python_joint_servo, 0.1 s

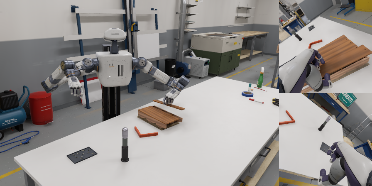R joints 40 62 -11 116 73 -92 13, 501 -340 258, 0 0 -100, 94 34 0, 30, tips 16 16 107, 16 79 108, 6 44 74, -10 40 66, -21 39 60. L joints 17 56 -3 102 96 -93 -44, 440 334 117, -15 -10 -98, -37 93 -4, 19, tips 16 -23 107, 17 -70 107, 6 -45 63, -10 -43 56, -22 -42 51. Torso joints 632. Base. Camera 2031 -423 815, -90 30 -33, 30 95 3
right.servo_j([0.697, 1.084, -0.191, 2.025, 1.273, -1.598, 0.219])
right.gripper.move(0.030)
right.move_thumb(0.016, 0.016, 0.107)
right.move_index(0.016, 0.079, 0.108)
right.move_middle(0.006, 0.044, 0.074)
right.move_ring(-0.010, 0.040, 0.066)
right.move_little(-0.021, 0.039, 0.060)
left.servo_j([0.302, 0.970, -0.049, 1.787, 1.681, -1.629, -0.766])
left.gripper.move(0.019)
left.move_thumb(0.016, -0.023, 0.107)
left.move_index(0.017, -0.070, 0.107)
left.move_middle(0.006, -0.045, 0.063)
left.move_ring(-0.010, -0.043, 0.056)
left.move_little(-0.022, -0.042, 0.051)
torso.move(0.632)
base.move(0.000, 0.000, 0.000)

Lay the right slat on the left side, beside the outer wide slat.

right.move_middle(0.006, 0.043, 0.074)
left.servo_j([0.261, 0.946, -0.027, 1.741, 1.717, -1.621, -0.825])
left.gripper.move(0.004)
left.move_thumb(0.018, -0.040, 0.100)
left.move_index(0.020, -0.054, 0.100)
left.move_ring(-0.011, -0.043, 0.056)
left.move_little(-0.021, -0.042, 0.051)
